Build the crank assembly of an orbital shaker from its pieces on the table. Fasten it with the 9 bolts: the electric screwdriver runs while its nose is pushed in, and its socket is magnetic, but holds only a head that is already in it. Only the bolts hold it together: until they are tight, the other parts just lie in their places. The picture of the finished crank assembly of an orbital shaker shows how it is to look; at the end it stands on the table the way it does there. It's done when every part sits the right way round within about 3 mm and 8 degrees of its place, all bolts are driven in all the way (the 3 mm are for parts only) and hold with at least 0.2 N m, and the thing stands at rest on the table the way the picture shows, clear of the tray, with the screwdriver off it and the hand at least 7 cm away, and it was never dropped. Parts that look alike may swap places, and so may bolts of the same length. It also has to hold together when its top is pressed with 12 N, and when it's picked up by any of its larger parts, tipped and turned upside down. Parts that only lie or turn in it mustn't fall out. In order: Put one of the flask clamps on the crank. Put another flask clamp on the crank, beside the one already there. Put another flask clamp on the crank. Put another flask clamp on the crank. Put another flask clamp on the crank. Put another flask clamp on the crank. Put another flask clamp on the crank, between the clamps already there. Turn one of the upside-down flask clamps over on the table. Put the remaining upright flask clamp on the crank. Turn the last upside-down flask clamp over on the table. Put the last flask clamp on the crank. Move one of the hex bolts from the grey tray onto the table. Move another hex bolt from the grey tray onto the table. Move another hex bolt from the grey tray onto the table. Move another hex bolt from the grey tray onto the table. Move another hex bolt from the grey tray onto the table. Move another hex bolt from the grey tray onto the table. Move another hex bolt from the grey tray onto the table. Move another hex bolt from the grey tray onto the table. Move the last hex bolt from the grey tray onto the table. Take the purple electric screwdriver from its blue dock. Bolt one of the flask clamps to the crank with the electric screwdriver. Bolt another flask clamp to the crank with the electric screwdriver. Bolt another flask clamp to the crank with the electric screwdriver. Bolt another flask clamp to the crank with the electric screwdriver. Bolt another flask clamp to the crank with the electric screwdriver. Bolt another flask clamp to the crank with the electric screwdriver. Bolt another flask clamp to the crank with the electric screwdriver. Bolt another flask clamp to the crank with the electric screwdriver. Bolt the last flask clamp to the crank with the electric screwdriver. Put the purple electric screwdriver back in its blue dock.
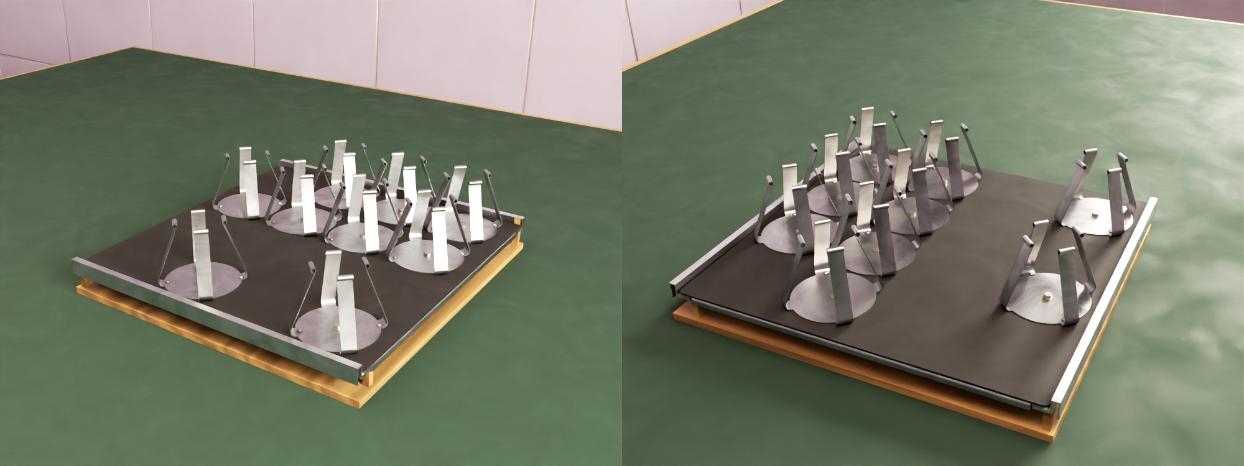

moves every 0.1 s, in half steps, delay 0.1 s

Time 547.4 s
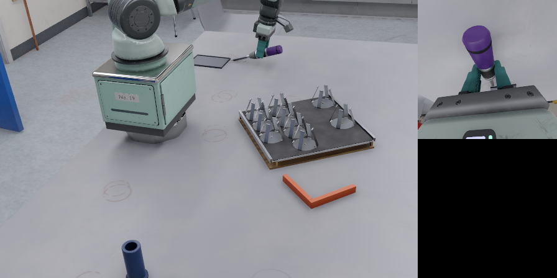C532 R540695711481598509460500408032e521599640

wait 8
R500500500
hold
hold
hold
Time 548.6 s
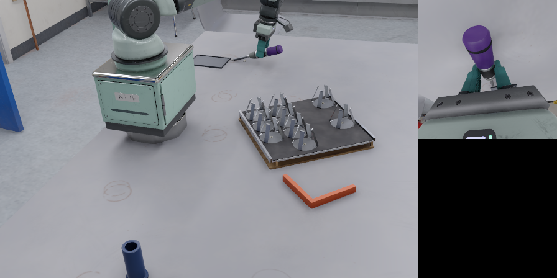C532 R539695711481598509460501408032e521599640

R498500500
hold
R496500500
R494498502
R492498503
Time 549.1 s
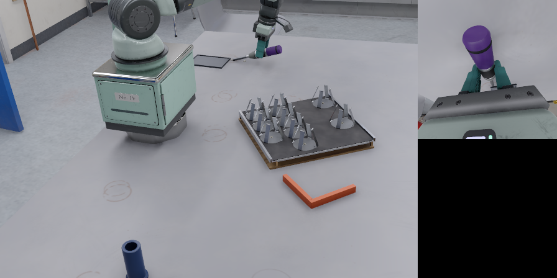C532 R539695711481598509460501408032e521599640

R494500504
R496500502
R494500502
hold
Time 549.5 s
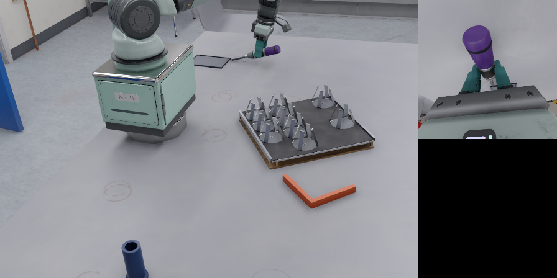C532 R537695711481598509460500408032e521599641

hold
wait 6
R500498500
R504492498498498498500
R510480495495498492500
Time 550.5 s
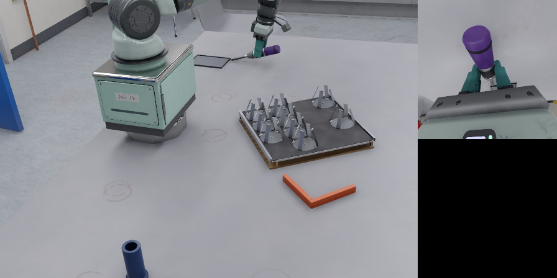C532 R537695711482598509460500408032e520598641

R516466495493500483500
R514454495490500475500
R513446493486500469500
R513446493486500469500
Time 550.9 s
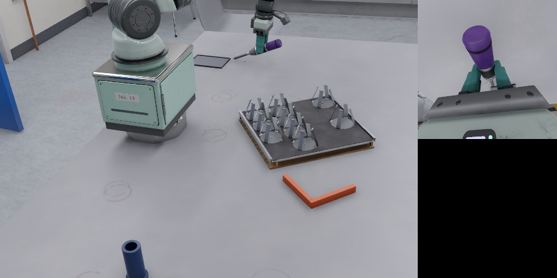C532 R540690711492600504461500408032e518591643

R510456495490500475500
R508474497493500485500
R504486500
hold
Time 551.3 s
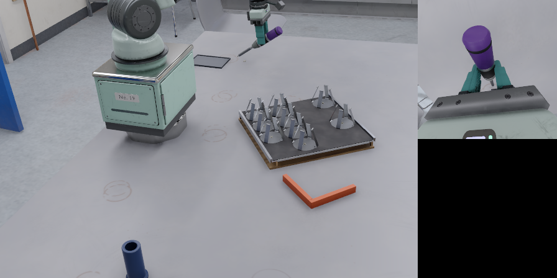C532 R542681709510599496461500408032e511580647

hold
hold
hold
hold
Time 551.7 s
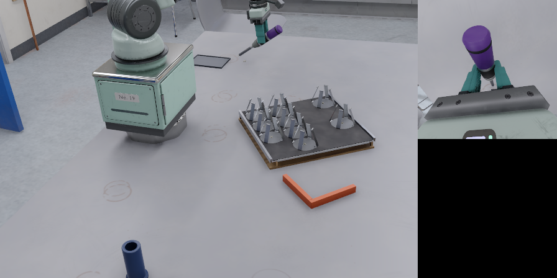C532 R542681710510599496461500408032e511580647

hold
hold
hold
hold
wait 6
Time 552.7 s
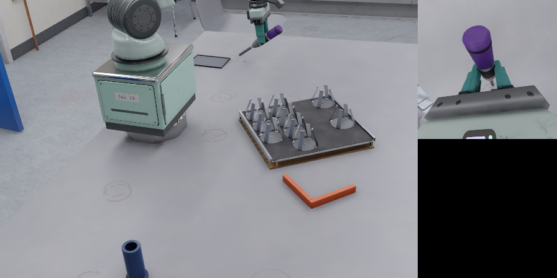C532 R542681710510599496461500408032e512580647

hold
R502494494500504498500
R503482482498510494500
R503470460495516488500
R505466431491524485500e484440479
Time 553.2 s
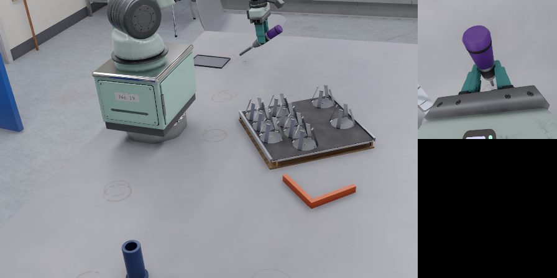C532 R542680708512599495458500409032e511578646

R505464405486532481500
R506464391484536479500
R503462385482536479500
R503462383480538479500
